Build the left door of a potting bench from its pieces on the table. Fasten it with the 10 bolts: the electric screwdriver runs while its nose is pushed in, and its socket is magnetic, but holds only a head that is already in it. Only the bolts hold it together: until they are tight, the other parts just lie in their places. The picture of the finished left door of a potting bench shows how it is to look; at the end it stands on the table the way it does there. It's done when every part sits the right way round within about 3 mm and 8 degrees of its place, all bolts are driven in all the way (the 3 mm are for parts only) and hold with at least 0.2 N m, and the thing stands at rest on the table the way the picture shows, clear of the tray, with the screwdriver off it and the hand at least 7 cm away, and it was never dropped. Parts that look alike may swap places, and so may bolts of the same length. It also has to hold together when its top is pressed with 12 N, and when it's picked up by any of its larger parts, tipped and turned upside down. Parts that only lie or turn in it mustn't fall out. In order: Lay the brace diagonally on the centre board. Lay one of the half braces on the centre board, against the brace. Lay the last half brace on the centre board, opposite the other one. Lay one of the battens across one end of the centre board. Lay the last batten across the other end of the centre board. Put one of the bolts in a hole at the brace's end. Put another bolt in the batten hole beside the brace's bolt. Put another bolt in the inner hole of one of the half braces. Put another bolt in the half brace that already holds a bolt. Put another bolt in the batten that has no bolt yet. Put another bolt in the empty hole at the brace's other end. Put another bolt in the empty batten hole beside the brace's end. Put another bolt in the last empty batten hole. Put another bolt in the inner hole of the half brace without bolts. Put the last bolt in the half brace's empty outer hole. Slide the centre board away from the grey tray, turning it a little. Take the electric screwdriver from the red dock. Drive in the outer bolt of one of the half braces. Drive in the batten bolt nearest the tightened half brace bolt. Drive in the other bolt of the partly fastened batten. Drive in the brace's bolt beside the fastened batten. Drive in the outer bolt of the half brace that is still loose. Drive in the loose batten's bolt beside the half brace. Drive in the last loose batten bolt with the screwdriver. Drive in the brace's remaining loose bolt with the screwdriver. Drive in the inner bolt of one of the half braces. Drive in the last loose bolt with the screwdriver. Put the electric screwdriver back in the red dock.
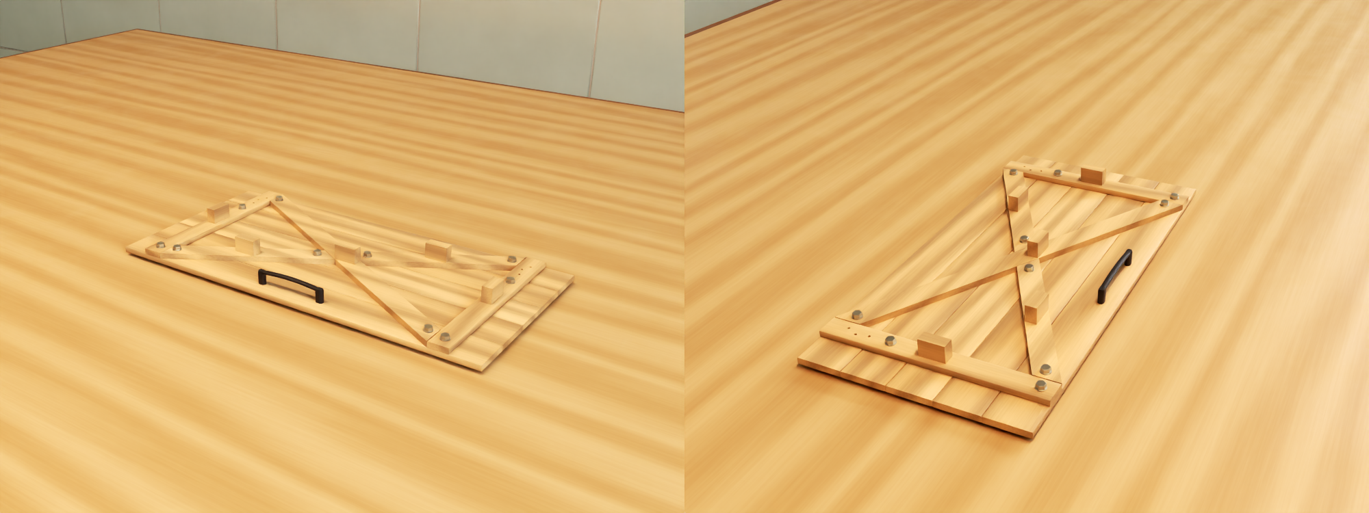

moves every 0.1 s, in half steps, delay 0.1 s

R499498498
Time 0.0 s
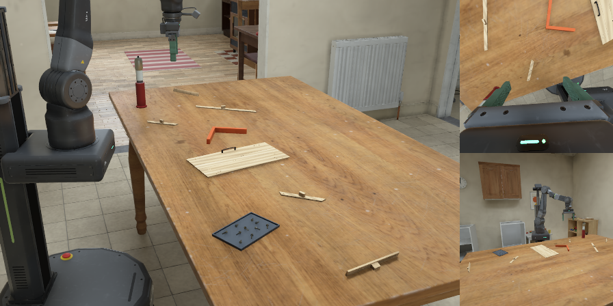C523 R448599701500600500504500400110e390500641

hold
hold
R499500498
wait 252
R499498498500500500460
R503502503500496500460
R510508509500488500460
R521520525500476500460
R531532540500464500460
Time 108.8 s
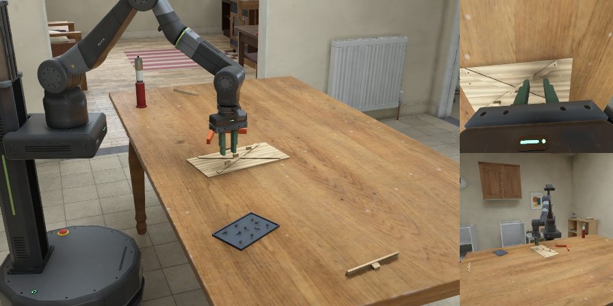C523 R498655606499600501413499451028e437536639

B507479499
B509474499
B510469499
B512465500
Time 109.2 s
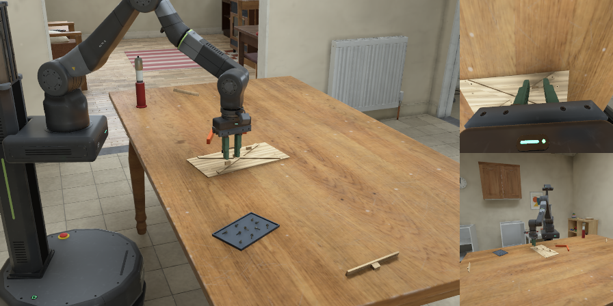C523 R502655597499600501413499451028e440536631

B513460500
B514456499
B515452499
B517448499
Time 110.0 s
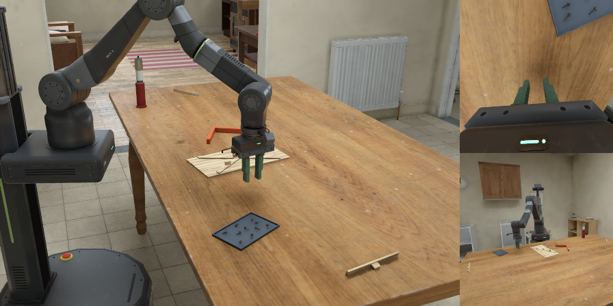C523 R515655560499600501413499451028e455536590

B522434499
B522432498
B522430498
B523429499
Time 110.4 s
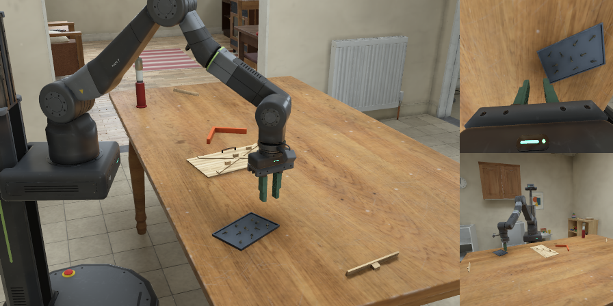C523 R527655528499600501412499452028e466536562

B524429499
B524428498
B523428498
B523429499
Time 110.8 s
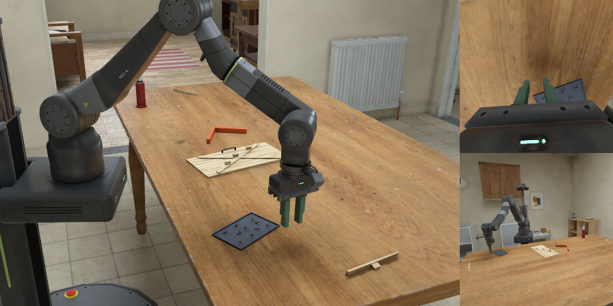C523 R538655497499600501412499452028e477536531

B523430499
B523430499
B522432498
B521434498
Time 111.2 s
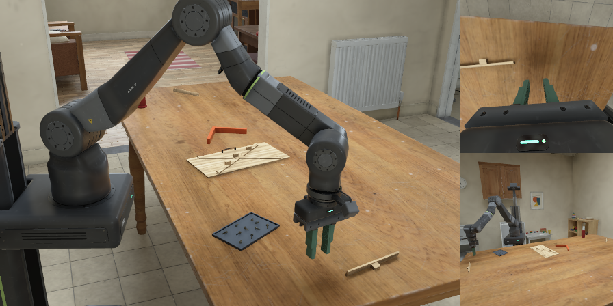C523 R548655466499600501412499452028e488536501

B521436499
B520439499
B519442499
B518445499
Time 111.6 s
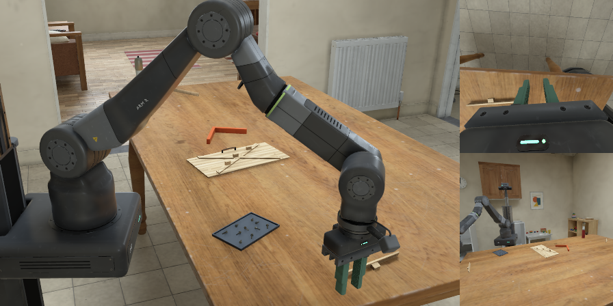C523 R557655441499600501412499453028e498536473

B517448499
B516452499
B514456499
B513460499
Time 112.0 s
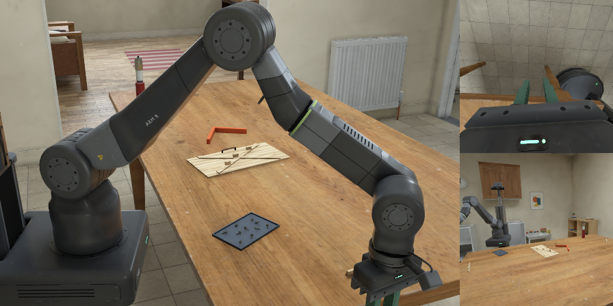C523 R565655418499600501412499453028e505536451

B512465499
B510470500
B508474500
B507479500
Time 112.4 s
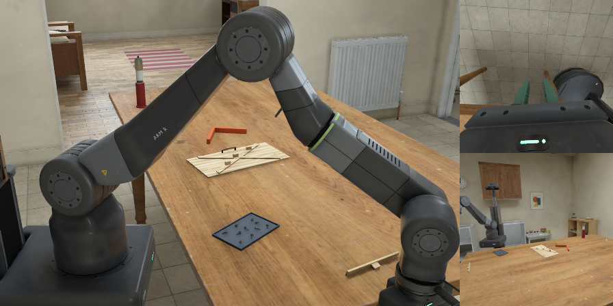C523 R571655399499600501412499453028e511536435

B505484499
B503490499
B502495500
hold
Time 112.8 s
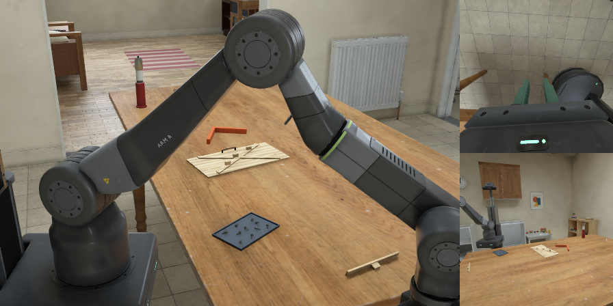C523 R574655392499600501412499453028e513536428

hold
hold
hold
hold
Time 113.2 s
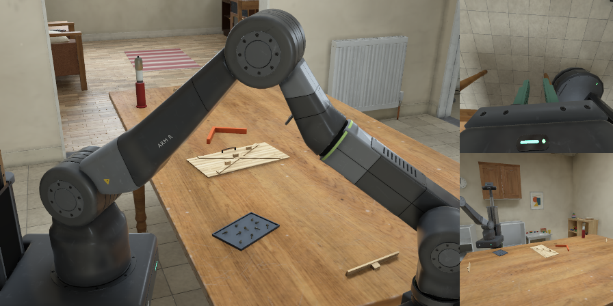C523 R574655392499600501412499453028e514536428

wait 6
R499496503500500500512
R499490504
R500482513503500501500
R501476529510500505500
R503478547518500509500
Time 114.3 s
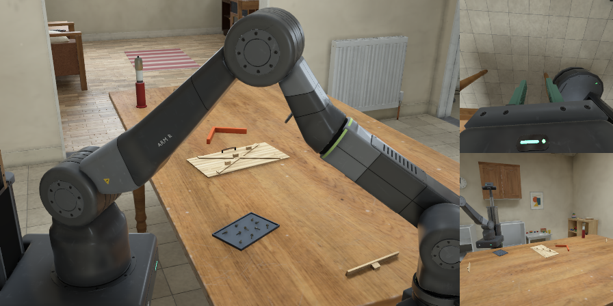C523 R574653393499600502412499453040e513536428

R508486567523500513500
R510492585529500516500
R511496595533500516500
R511498600534500518500
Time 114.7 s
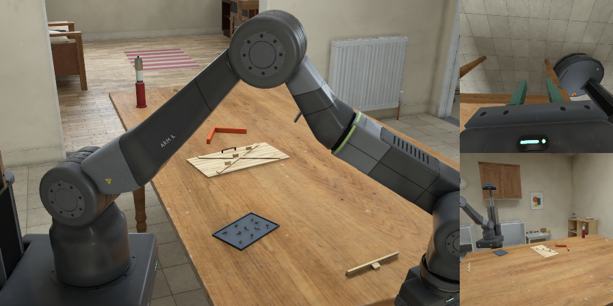C523 R576650406490598518412499453040e515537431

R511498602534498518500
R513496601536498517500
R515496599536500517500
R515496599534502518500
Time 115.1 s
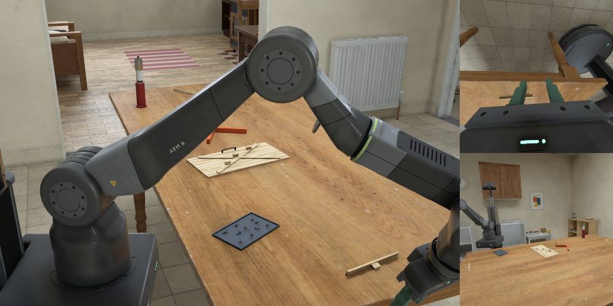C523 R579650428477589540412499452040e522545434

R518498602534500518500
R518498602536500517500
R517496600536500517500
R515496592533500516500
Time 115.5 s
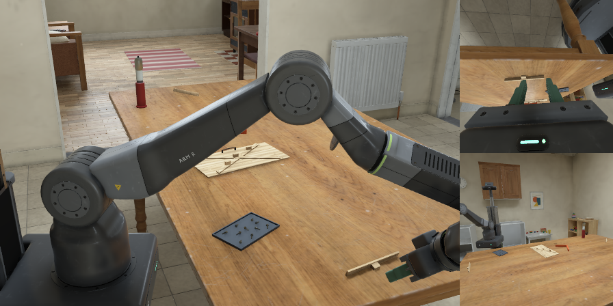C523 R582649449466572560412499452040e528555438

R510504585528500514500
R504512575523502511500
R498522558515502507500
R493528536508500506500
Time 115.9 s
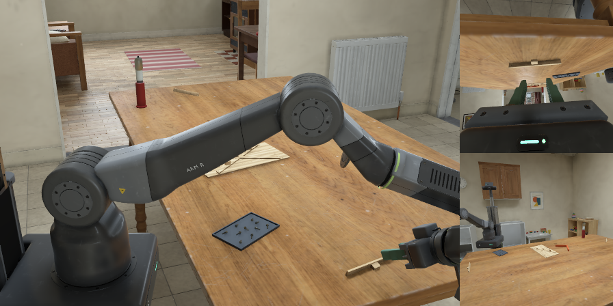C523 R585650468459554573413499452040e534565443

R492522520505500502500
R493516511
R496506506
hold
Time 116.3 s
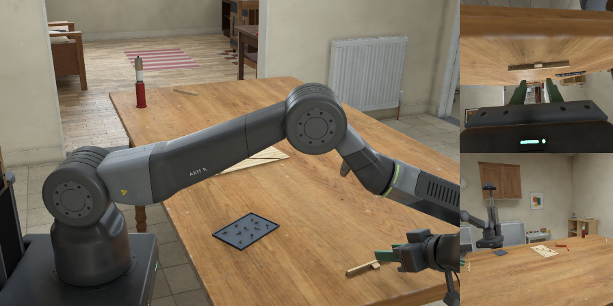C523 R584655473458550576413499452040e535569445

hold
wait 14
R498500501499500498491
R494506502
R491516503500500500500
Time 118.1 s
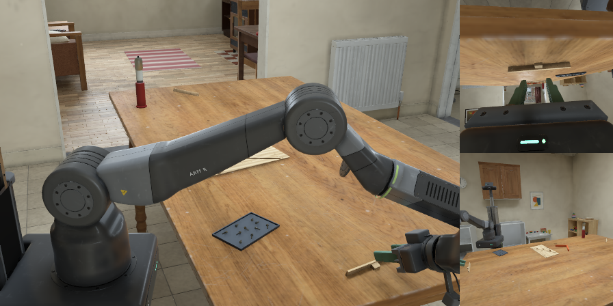C523 R584655473458550576412499452040e535569445

R485528507
R484532510
R486528509
R487520506
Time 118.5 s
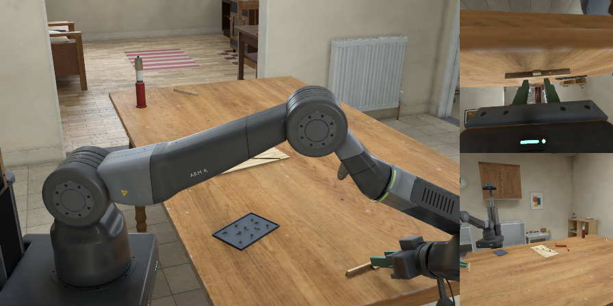C523 R581661475458550576412500452031e536571446

R493512504
R497506503
R499504503
R499502503500500500479
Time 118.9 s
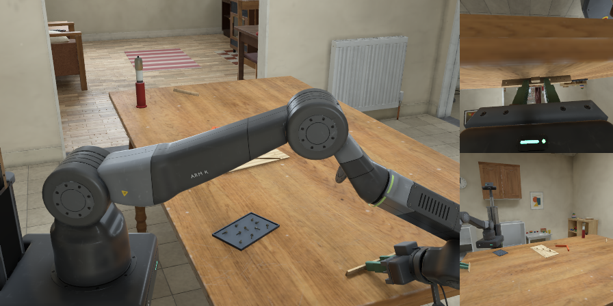C523 R580664476458550576412500452031e536572446

hold
hold
hold
hold
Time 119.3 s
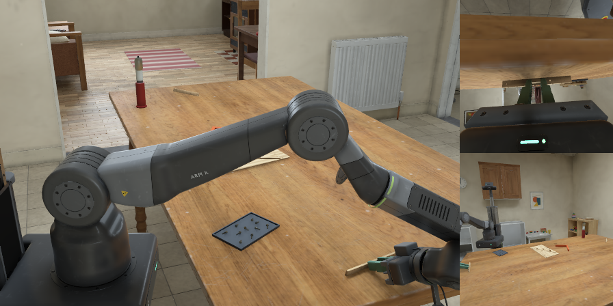C523 R580664476458550576413499452018e536572446

hold
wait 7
R498494501
R498484501
R496468501499500498500
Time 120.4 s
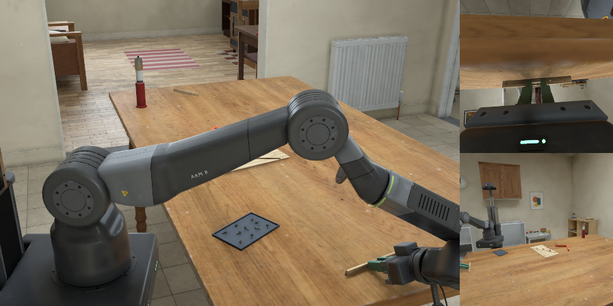C523 R580664476458550576412499452017e536572446

R492452507497498499500
R481444517494494496500
R467450534489488493500
R455464549486482490500
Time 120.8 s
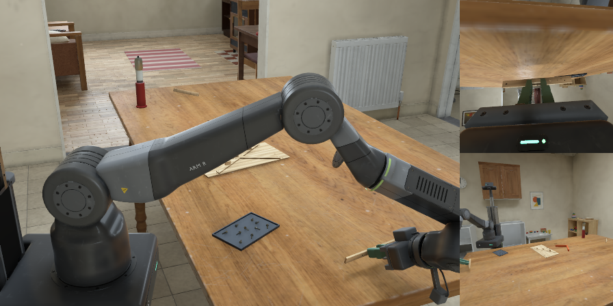C523 R578656477458553574413500450017e533563448

R445478561481476487500
R437488570480472484500
R435496575479472482500
R433502578478472480500
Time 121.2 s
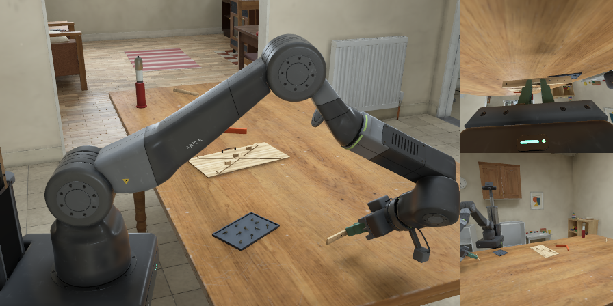C523 R567650490452565559423501437017e526549461

R431504576480472479500
R431504576482472479500
R435504577482472479500
R440502578483472476500
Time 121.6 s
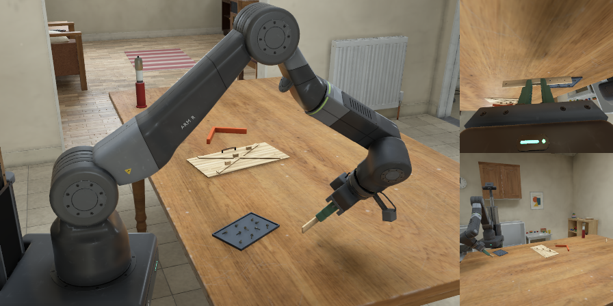C523 R553651506453580539437501422017e515538478

R439498576485474475500
R436496573487474475500
R433498578489472474500
R432498580489472474500
